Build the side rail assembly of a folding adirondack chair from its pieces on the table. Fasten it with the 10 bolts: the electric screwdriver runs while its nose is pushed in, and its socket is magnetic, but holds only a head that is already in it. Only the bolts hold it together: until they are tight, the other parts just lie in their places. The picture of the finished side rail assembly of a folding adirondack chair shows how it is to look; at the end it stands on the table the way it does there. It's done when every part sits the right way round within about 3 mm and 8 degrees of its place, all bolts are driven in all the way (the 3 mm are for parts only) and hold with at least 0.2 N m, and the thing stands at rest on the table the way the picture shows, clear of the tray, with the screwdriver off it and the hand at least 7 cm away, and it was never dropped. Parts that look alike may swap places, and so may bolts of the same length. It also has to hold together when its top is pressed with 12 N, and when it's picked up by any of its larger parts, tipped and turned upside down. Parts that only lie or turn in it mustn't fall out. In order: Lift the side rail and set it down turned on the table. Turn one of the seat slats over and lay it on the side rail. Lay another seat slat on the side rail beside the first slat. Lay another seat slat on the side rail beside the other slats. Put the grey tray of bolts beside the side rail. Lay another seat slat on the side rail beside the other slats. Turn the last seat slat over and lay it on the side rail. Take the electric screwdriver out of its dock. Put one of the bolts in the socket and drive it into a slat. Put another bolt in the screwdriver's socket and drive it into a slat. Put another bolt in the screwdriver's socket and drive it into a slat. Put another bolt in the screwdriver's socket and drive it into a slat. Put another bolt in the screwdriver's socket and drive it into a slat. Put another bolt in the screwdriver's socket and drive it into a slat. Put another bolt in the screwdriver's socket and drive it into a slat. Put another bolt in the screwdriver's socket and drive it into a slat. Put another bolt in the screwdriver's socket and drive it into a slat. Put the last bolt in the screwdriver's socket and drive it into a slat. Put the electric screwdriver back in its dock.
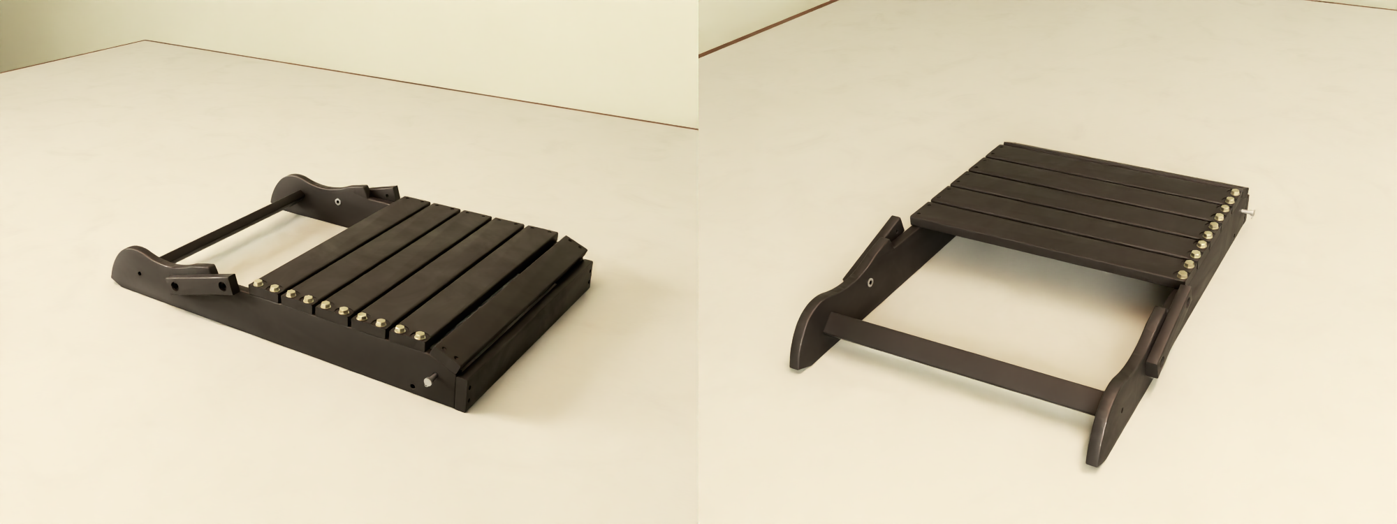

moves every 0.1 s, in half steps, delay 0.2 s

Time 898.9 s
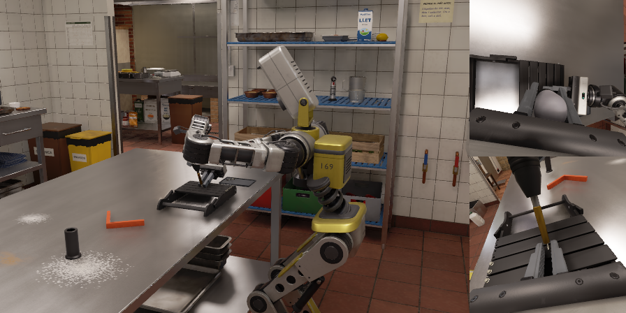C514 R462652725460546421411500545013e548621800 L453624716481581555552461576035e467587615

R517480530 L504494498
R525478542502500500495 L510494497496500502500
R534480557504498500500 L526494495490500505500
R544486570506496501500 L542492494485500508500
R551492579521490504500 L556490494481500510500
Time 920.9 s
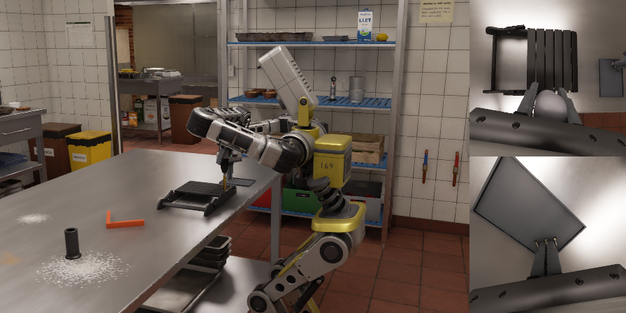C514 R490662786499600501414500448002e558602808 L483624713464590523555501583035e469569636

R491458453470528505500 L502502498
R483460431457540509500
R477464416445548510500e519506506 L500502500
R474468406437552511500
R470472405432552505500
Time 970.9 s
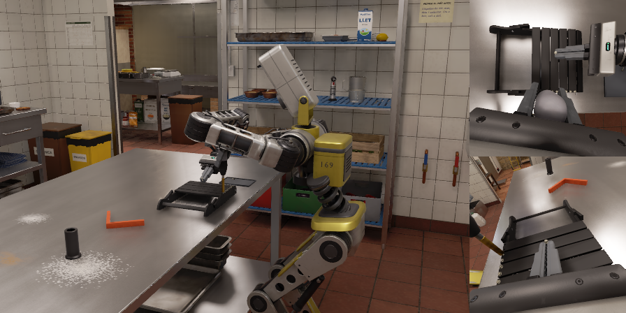C514 R461647722461547421411500545002e547620799 L482625709464590524555500583035e468572632

R494514483
R497510490
hold
hold
hold
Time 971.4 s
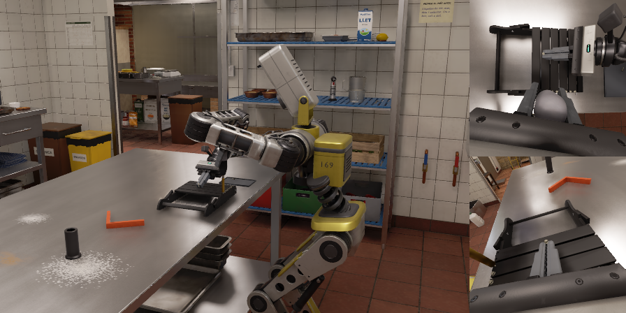C514 R459651717460547421411500545002e544621796 L482625709464590524555500583035e468572632

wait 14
L500504500
L500506500
L500510500
hold
hold
hold
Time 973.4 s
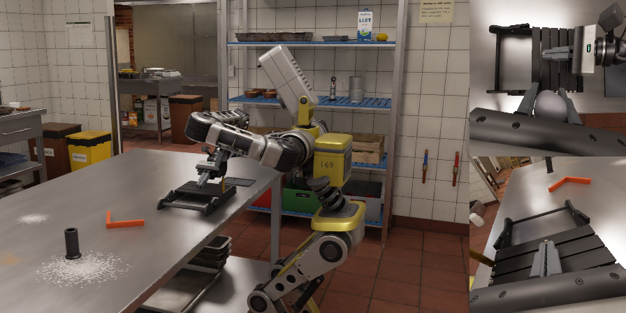C514 R459650718460547421411500545002e544621796 L482626709464590524555500583035e468573632

hold
hold
Le493512507
L500508500
L500510500
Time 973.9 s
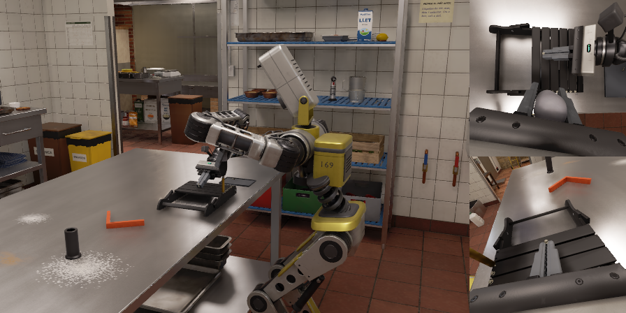C514 R459650718460547421411500545002e544621796 L482626709464590524555500583035e467573632

L500512500
hold
R498502500 L500510500
R498504500 L500510500
R500506500 L500512500
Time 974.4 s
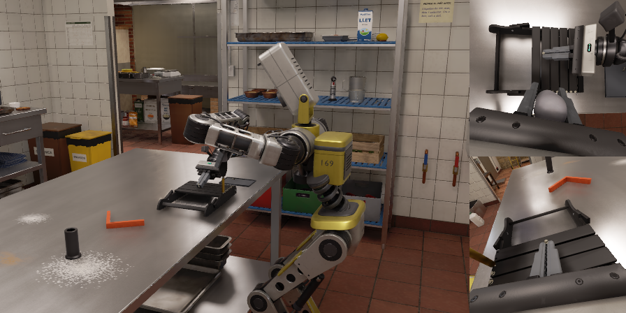C514 R459651718460547421411500545002e544621796 L482626709464590524555500583035e467574633

R500508502
R498508502
R498506502
R500504502
R500506502
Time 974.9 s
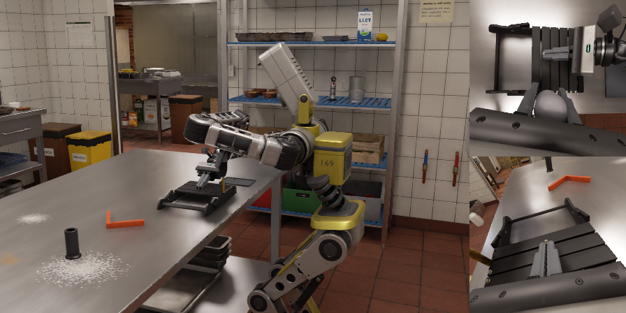C514 R459652718460547421411500545002e544621796 L482627709464590524555500583035e466574633

hold
hold
L500512500
hold
hold
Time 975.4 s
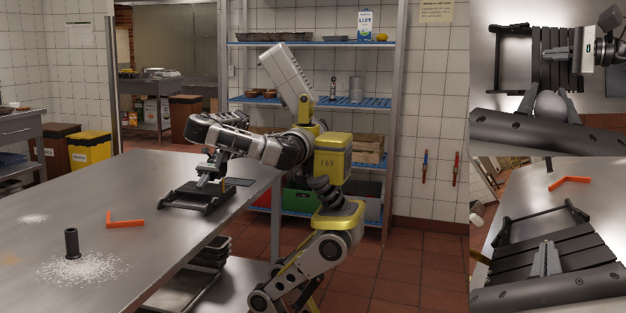C514 R459652718460547421411500545002e544622796 L482627709464590524555500583035e466574633

hold
hold
hold
hold
hold
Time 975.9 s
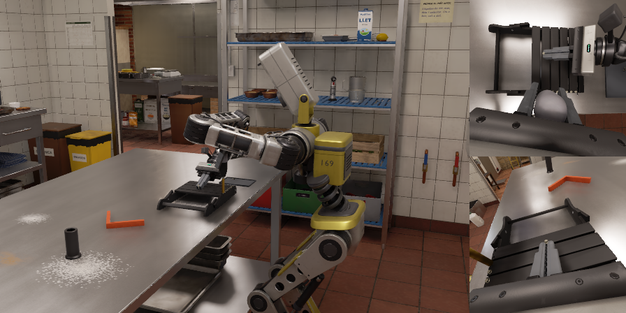C514 R459652718460547421411500545002e544622796 L482627709464590524555500583035e466574633

L500512500
hold
hold
L500512500
hold
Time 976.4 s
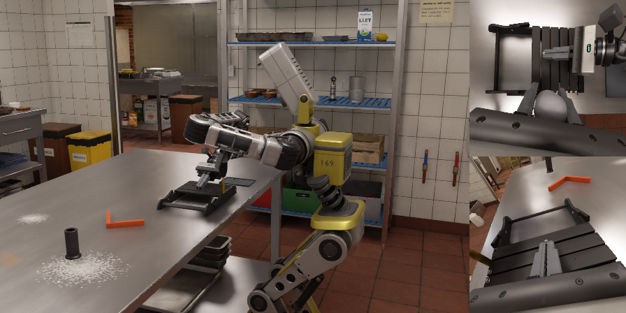C514 R459652718460547421411500545002e544622796 L482627709464590524555500583035e466575633

L500514500
hold
hold
hold
hold
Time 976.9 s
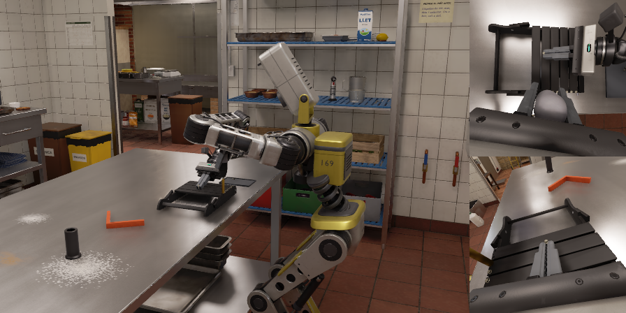C514 R459652718460547421411500545002e544622796 L482627709464590524555500583035e466575633

hold
hold
hold
hold
hold
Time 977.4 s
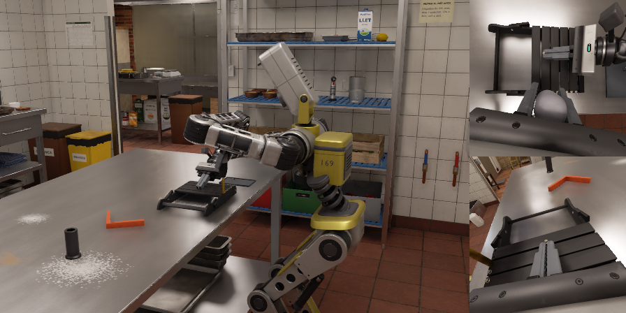C514 R459652718460547421411500545002e544622796 L482627709464590524555500583035e466575633

hold
hold
hold
L500512500
hold
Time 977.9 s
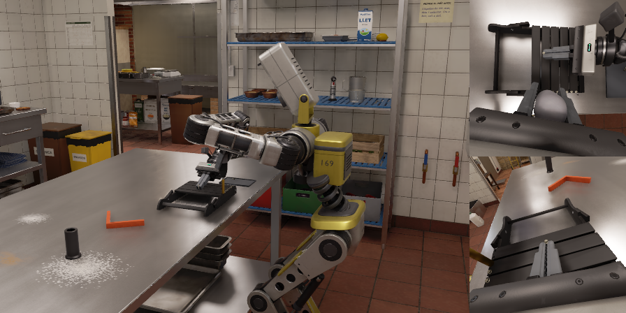C514 R459652718460547421411500545002e544622796 L482628709464590524555500583035e466575633

hold
hold
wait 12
L500510500
L500506500
L500500500
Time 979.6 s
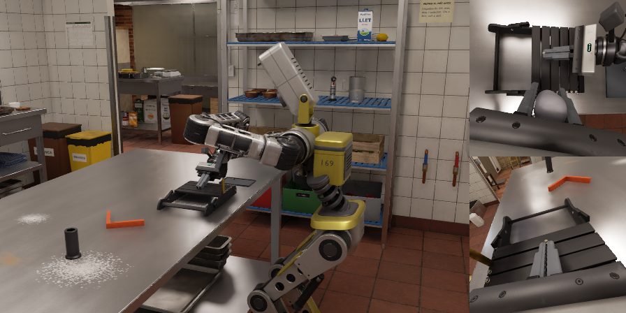C514 R459652718460547421411500545002e544622796 L482628709464590524555500583035e466575633

L500494502
L500486502
L496478500
L490468499504500498500
L476472499508500497500
